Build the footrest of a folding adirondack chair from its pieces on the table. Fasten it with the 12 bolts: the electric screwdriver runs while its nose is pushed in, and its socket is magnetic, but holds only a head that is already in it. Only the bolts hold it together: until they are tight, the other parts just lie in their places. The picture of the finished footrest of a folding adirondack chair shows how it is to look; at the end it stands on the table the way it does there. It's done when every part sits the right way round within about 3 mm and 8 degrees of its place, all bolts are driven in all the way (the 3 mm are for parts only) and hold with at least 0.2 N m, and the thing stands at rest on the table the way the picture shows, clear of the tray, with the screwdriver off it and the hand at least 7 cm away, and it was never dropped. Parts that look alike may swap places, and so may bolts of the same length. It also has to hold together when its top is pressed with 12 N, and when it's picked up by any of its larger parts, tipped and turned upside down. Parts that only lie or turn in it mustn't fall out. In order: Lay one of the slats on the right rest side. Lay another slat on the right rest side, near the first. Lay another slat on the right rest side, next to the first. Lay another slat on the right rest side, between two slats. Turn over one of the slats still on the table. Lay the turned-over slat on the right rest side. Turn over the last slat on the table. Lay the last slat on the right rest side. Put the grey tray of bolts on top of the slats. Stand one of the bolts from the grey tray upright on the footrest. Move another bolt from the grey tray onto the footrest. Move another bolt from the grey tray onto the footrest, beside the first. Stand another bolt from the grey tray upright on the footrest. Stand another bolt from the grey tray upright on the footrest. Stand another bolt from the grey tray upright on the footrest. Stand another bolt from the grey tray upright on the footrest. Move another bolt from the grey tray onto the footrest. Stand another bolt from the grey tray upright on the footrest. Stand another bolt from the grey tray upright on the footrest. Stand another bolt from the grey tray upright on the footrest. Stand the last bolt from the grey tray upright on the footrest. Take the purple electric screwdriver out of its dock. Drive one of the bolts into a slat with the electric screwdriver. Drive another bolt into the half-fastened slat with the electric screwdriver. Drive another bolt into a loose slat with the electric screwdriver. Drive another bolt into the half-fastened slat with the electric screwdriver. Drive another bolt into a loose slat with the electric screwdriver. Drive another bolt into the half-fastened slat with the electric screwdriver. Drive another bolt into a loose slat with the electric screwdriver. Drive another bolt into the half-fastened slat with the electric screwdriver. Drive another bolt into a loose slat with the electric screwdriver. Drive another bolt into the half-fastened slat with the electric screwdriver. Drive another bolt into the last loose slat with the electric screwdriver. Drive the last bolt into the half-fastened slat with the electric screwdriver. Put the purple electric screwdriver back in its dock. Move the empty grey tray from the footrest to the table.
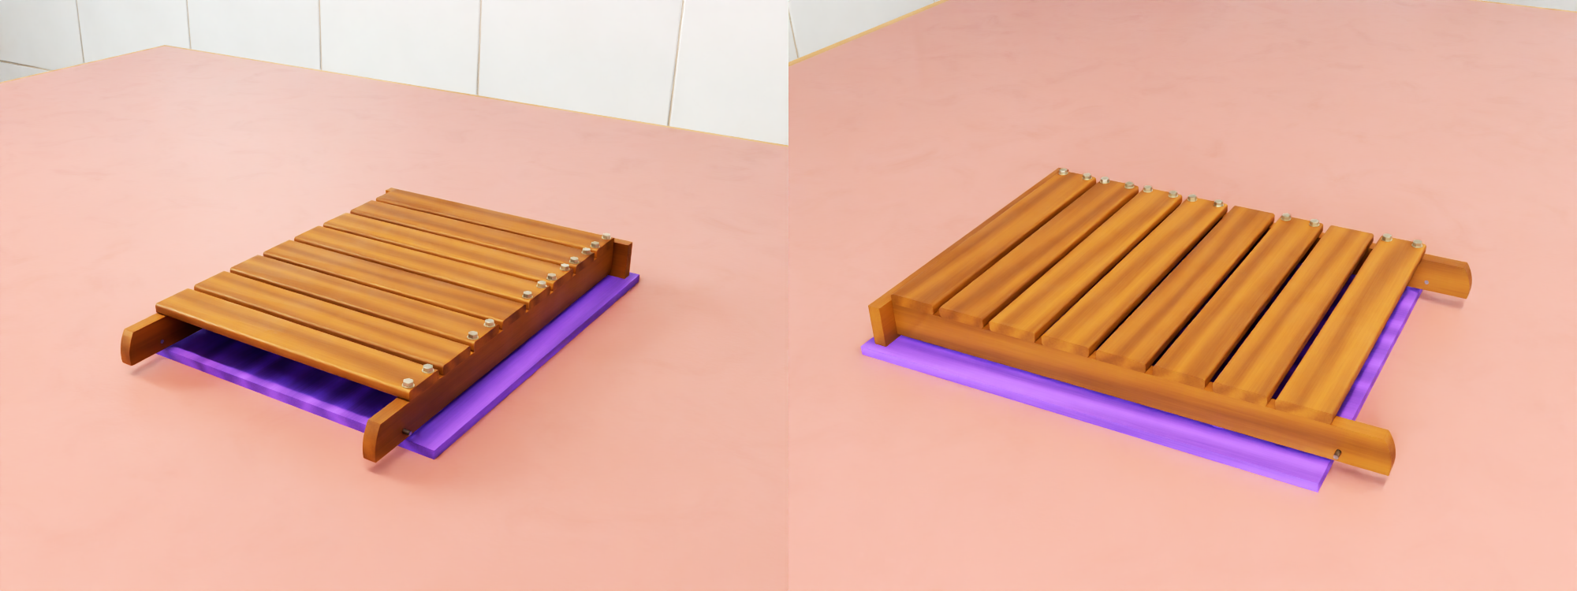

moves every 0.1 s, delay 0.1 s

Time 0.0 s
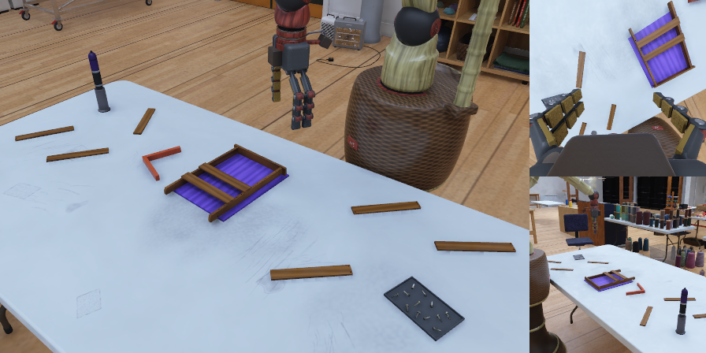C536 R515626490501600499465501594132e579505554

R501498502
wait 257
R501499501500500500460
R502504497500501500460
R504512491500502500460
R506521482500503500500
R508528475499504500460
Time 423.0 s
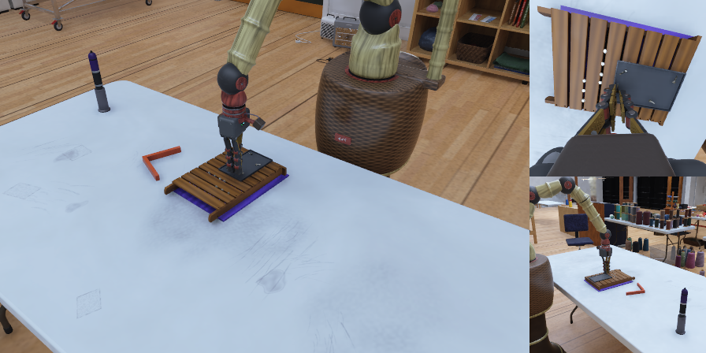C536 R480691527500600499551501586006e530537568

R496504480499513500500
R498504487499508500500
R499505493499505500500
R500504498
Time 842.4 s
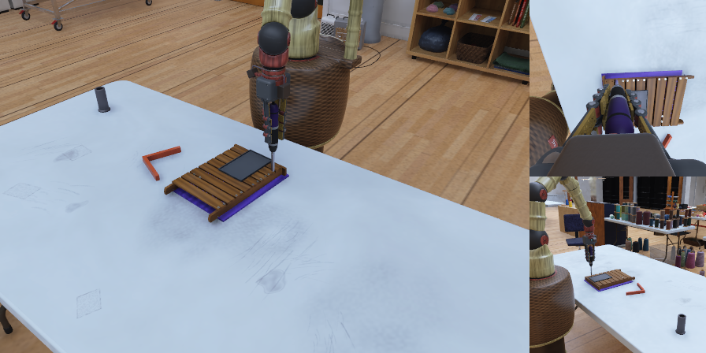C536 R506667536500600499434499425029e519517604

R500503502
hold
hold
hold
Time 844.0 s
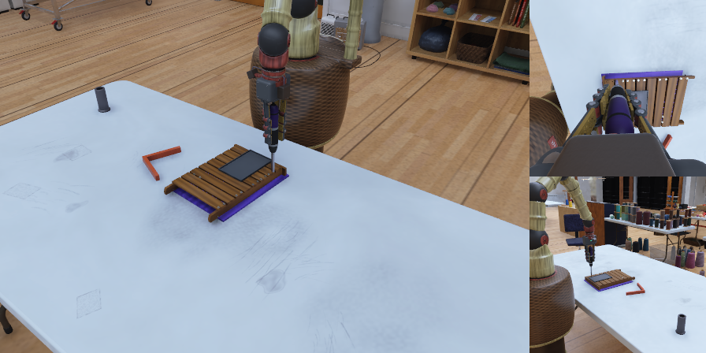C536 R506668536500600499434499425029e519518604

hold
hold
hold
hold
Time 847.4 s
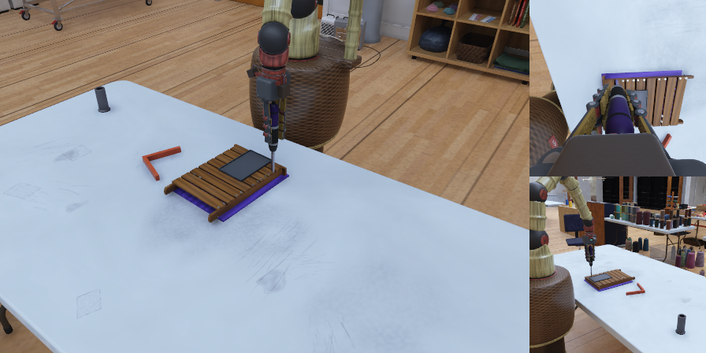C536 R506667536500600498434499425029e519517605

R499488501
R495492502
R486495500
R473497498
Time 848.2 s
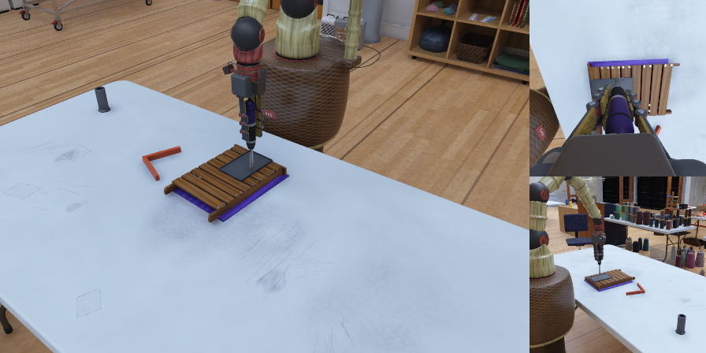C536 R484663534501600499434500425029e509518604

R450496494
R451497494
R451497493
R457498494
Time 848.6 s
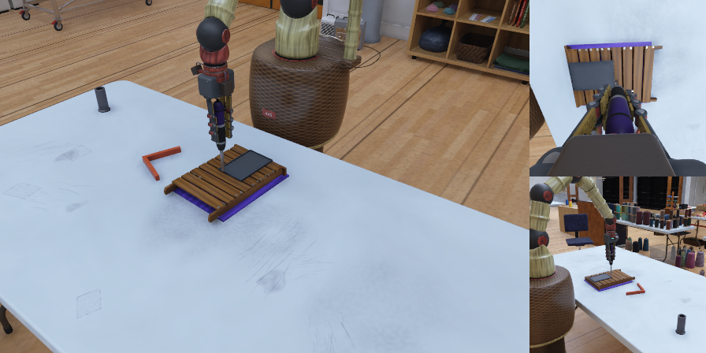C536 R465663531501600499434500425029e501521602

R465499495
R476499497
R486501499
R493501501
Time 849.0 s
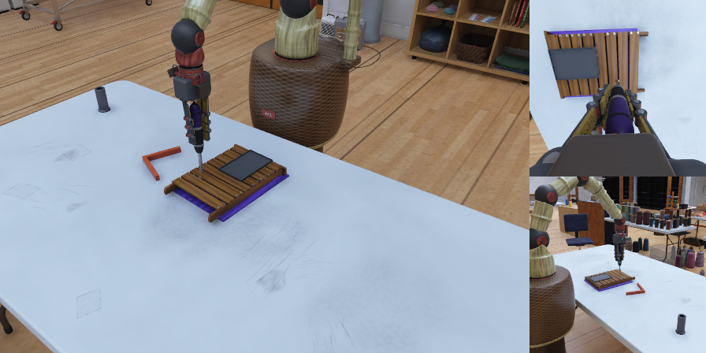C536 R451664529500600499434499425029e494525600

hold
hold
hold
R500498501
hold
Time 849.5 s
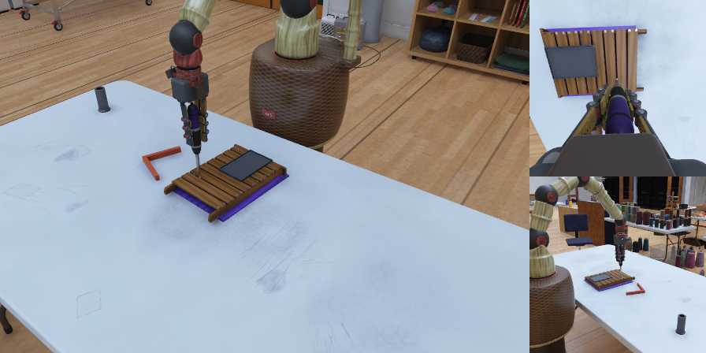C536 R450664529500600498434499425029e493526599

hold
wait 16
R501498501
R502499500
R502501501
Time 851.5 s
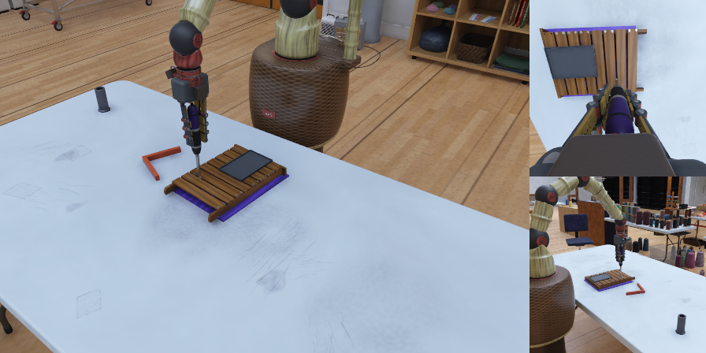C536 R451665528500600498434499425029e493526599

R500501501
R500500502
R500500502
R501501503
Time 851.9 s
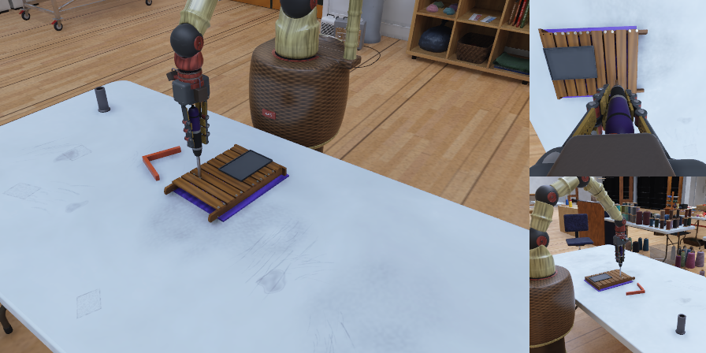C536 R451666528500600498434499425029e493527598

R500502502
R501503503
R500504503
hold
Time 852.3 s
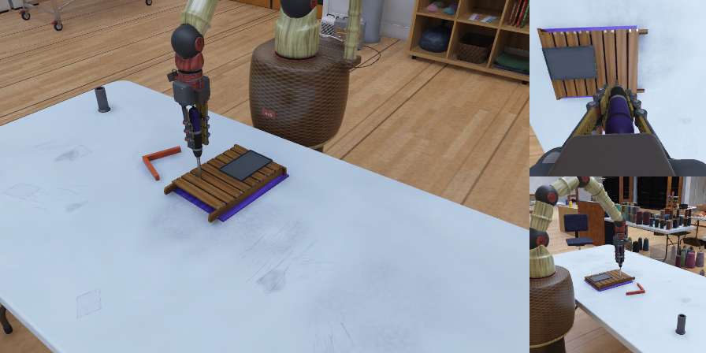C536 R451667528499600498434498425029e492527598

hold
R501502502
hold
hold
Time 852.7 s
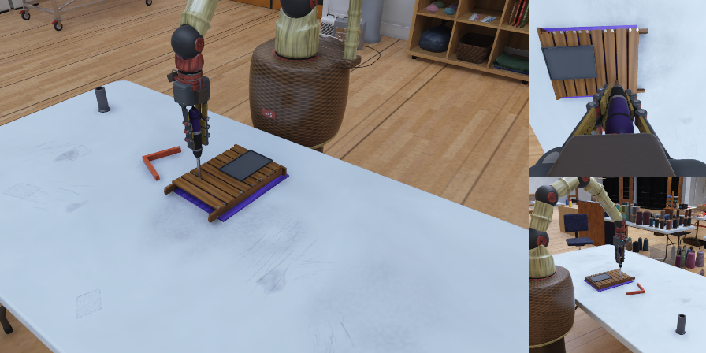C536 R451667528500600498434498425029e492527598

hold
hold
hold
hold
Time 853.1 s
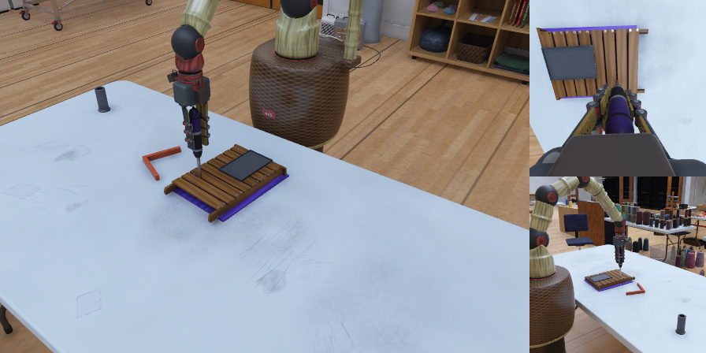C536 R451667528500600498434498425029e492528598

hold
hold
hold
hold
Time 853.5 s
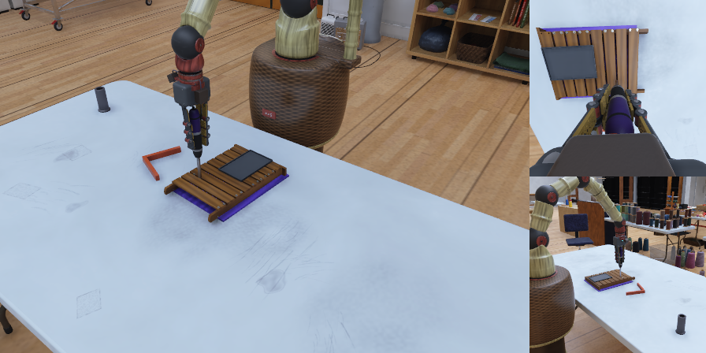C536 R451667528499600498434498425029e492528598

hold
hold
hold
hold
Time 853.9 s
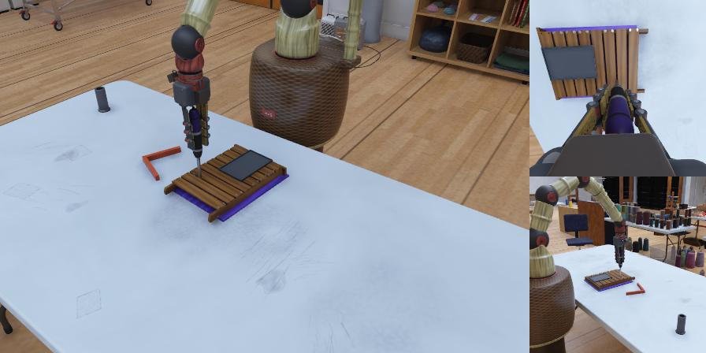C536 R451667528499600498434498425029e492528598

hold
hold
hold
hold
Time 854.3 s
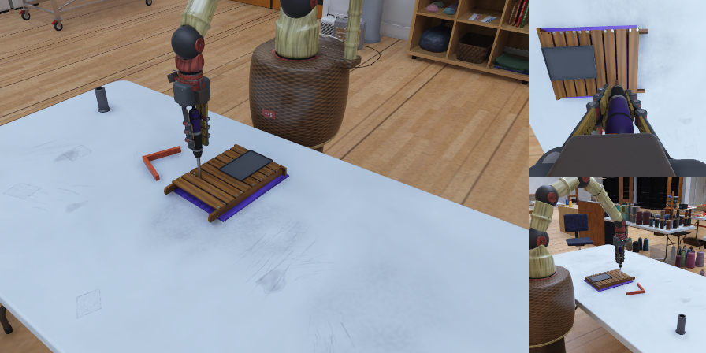C536 R451667528499600498434498425029e492527598

hold
hold
hold
hold
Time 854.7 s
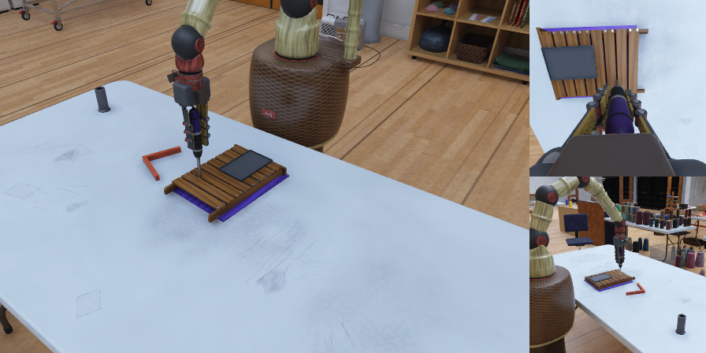C536 R451667528500600498434498425029e492527598

R500500502
R501497502
R501495502
R501494503
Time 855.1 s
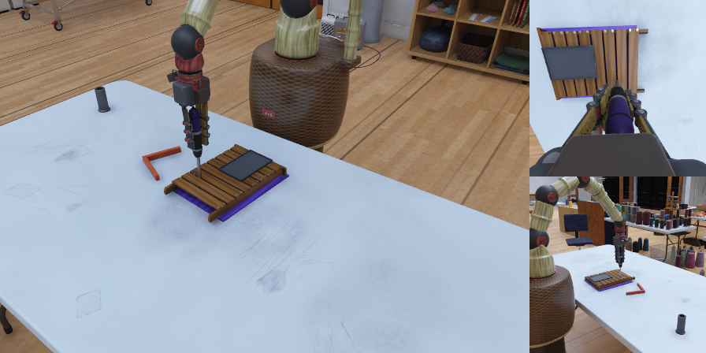C536 R451667528500600498434498425029e493527598

R501492503
R500492502
R500494502
R499496501
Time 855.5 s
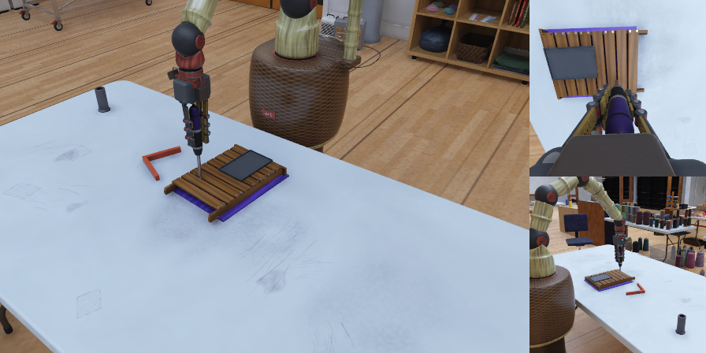C536 R451665529499600498434498425029e493526599

R499498500
R499499500
R500500501
R500501502
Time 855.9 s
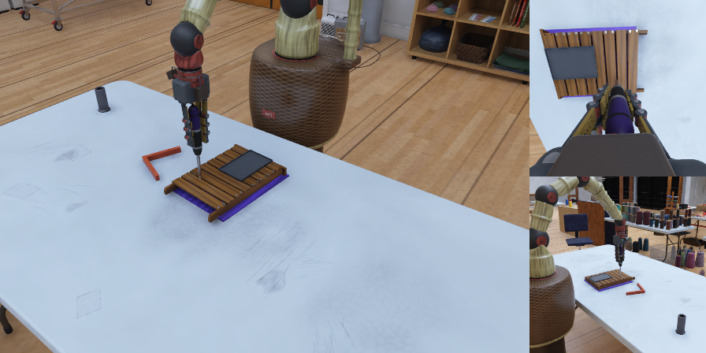C536 R451665528500600499434499425029e493526599

R500501502
R500502502
R500503502
R500503502
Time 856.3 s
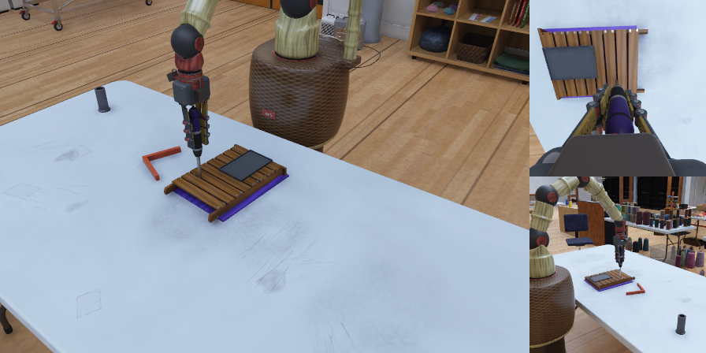C536 R451667528500600498434498425029e492527598

R500503503
R500503502
hold
hold
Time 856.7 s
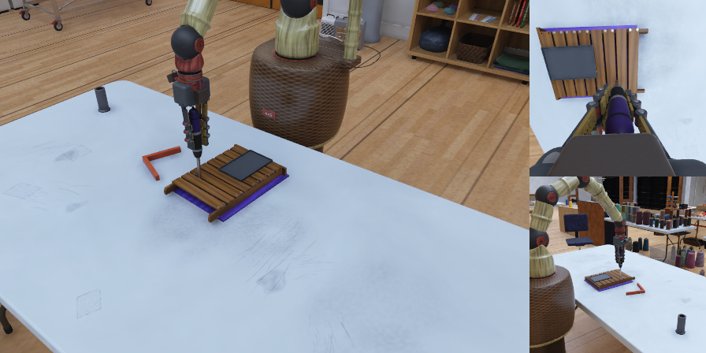C536 R451668529500600498434498425029e492528598

hold
hold
hold
hold
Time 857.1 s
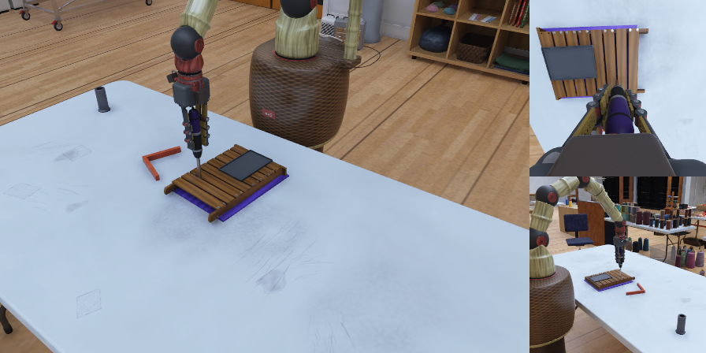C536 R451668528500600498434499425029e492528598

hold
hold
hold
hold
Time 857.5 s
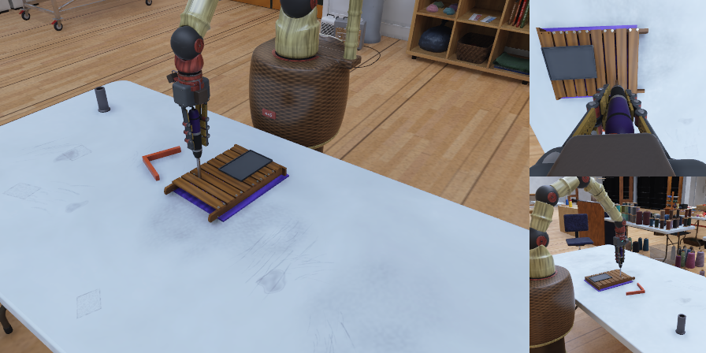C536 R451668528500600498434499425029e492528598

R501500503
R500495502
R500490502
R500483502
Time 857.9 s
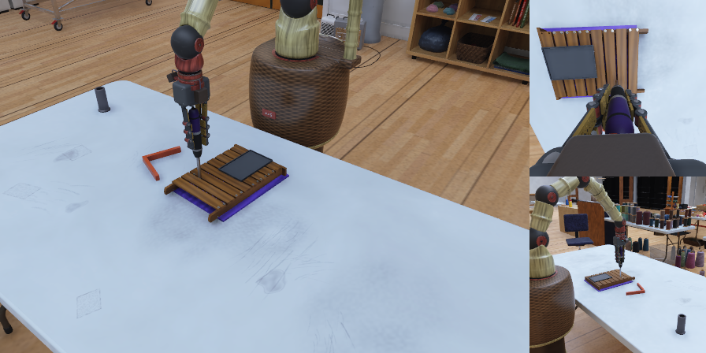C536 R451667528500600498434499425029e492527598

R502477502
R510480503
R521487505
R534493507
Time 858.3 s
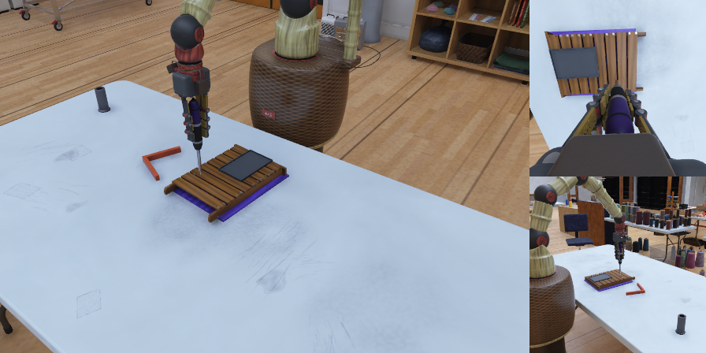C536 R454660529500600498434499425029e496522602

R544496509
R547498510
R547497510
R547497511
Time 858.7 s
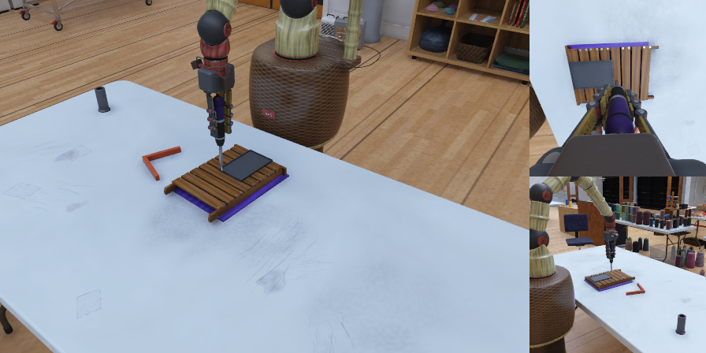C536 R473659532499600498434498425029e507517606

R548497511
R548496510
R547497510
R541498510
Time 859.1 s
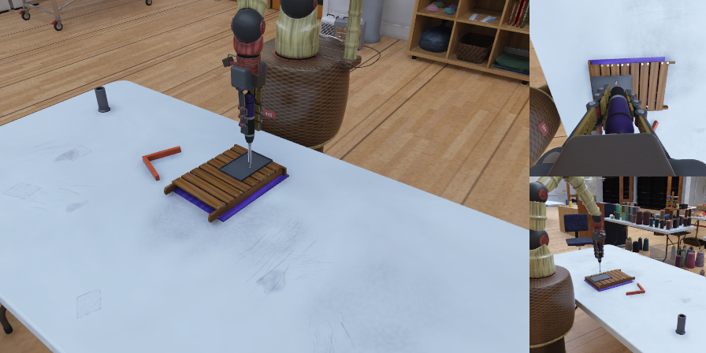C536 R494659536499600498434498425029e516514610

R533499508
R523501506
R515503504
R507505502
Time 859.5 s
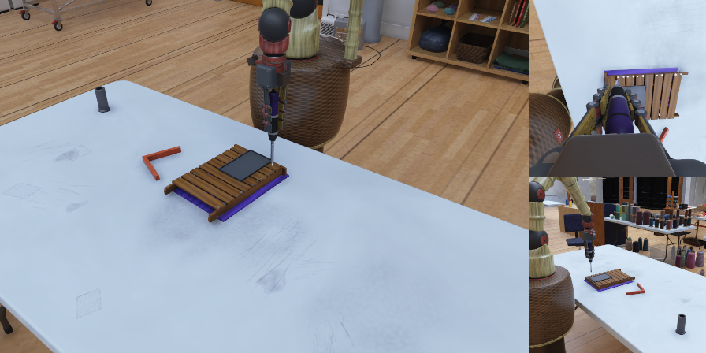C536 R506659539499600498434498425029e521513611

R502505501
hold
R500498502500500500500
hold
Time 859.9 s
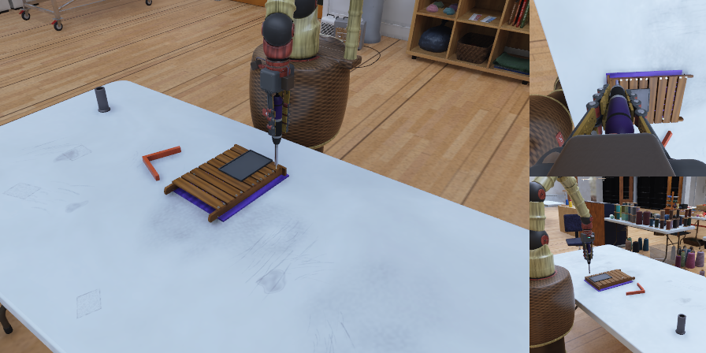C536 R508662539500600498434499425029e521514609

hold
hold
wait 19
R499498502
hold
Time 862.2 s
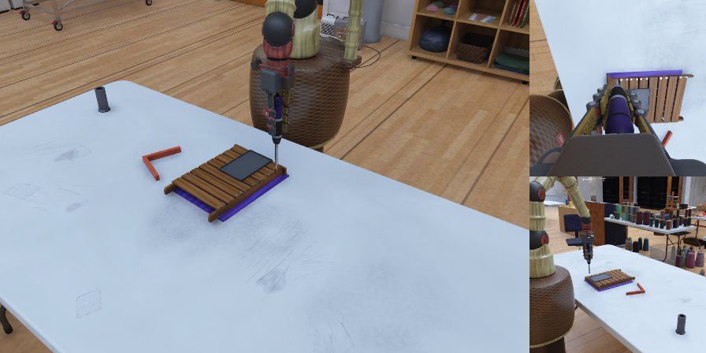C536 R508662539500600499434499425029e521514610

R499499502
R500499501
R500500501
hold
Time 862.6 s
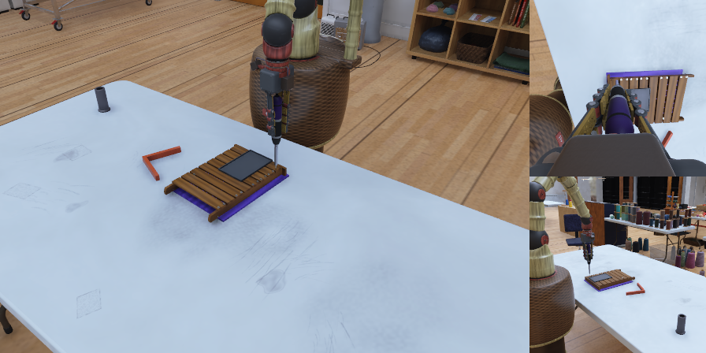C536 R508663539500600499434499425029e521514609

R500500501
hold
R500499502
hold
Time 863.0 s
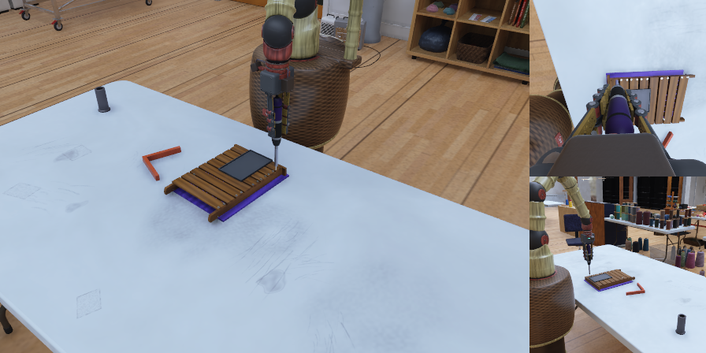C536 R508664539500600499434499425029e521515609

hold
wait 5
R500498501
R500500501
R500503501
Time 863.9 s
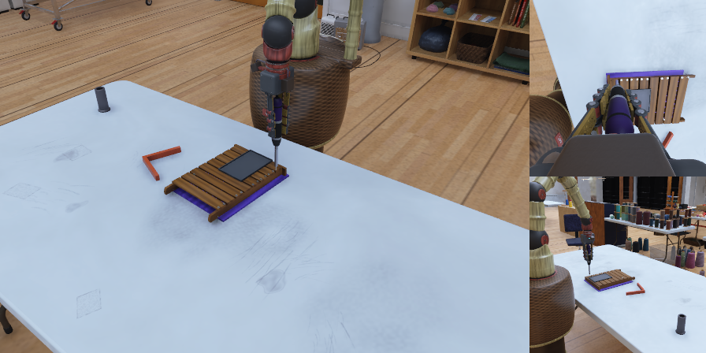C536 R508664539500600499434499425029e521515608

R500504501
R500503501
R500503501
R500504502
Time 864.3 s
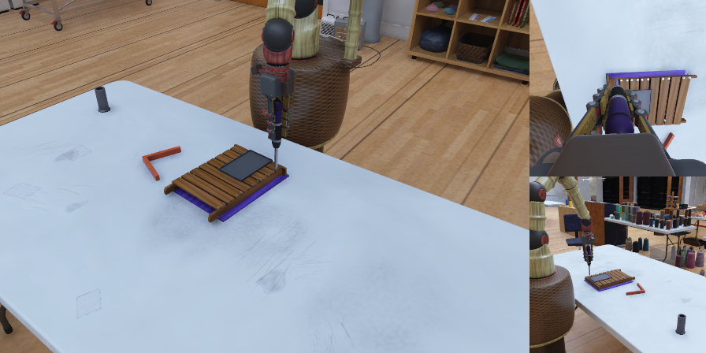C536 R508666539500600499434499425029e521516607

hold
hold
R500502501
hold
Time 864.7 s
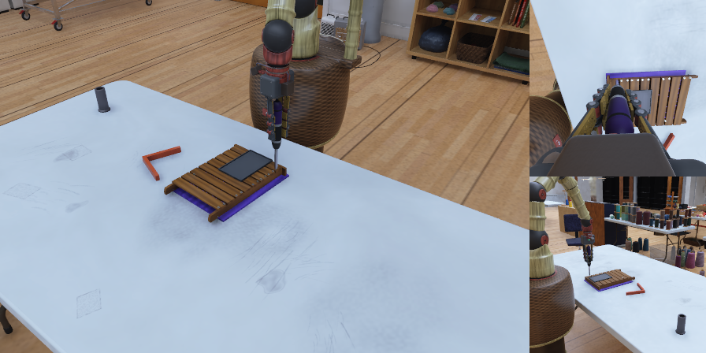C536 R508666539500600499434499425029e520516606

R500503502
hold
hold
hold
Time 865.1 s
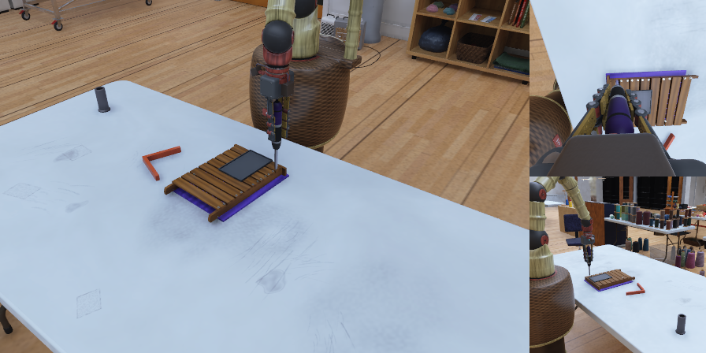C536 R508667539500600499434499425029e520516606

hold
R500503502
hold
hold
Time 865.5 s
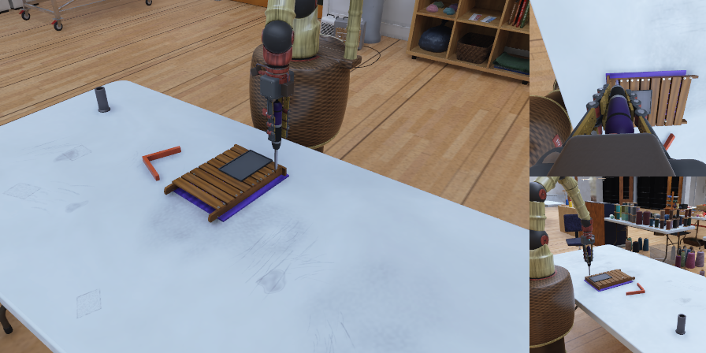C536 R508667539500600499434499425029e520517606

hold
hold
R500503502
hold
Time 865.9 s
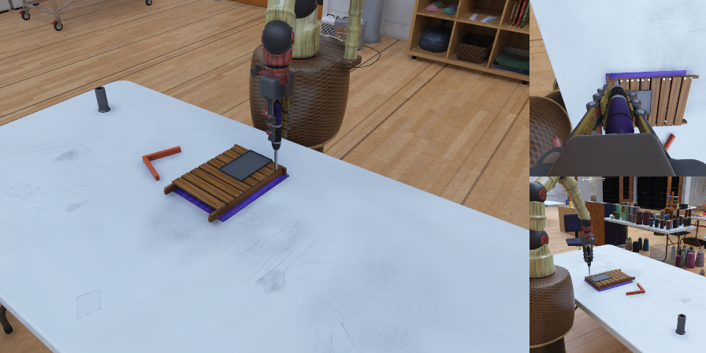C536 R508667539500600499434499425029e520517606

hold
hold
hold
R500503502
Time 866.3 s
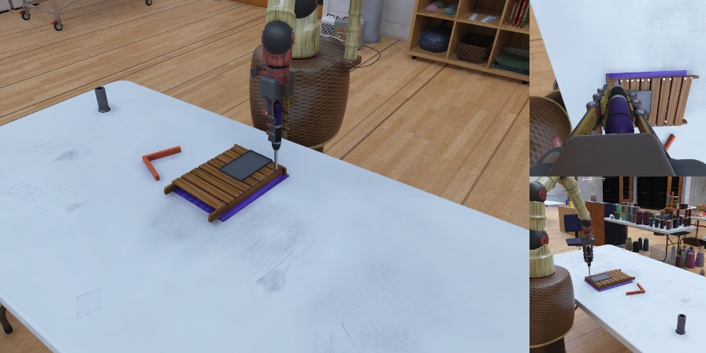C536 R508667539500600499434500425029e520517606

hold
hold
hold
R500503502
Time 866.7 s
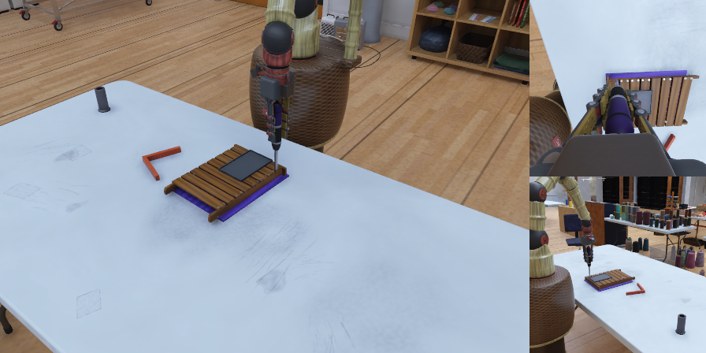C536 R508667539500600499434500425029e520517605

hold
hold
hold
R500503502
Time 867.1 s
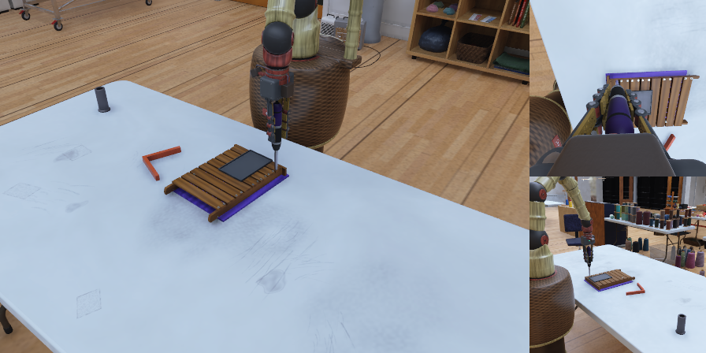C536 R508668539500600499434500425029e520517605

hold
hold
hold
R500503502
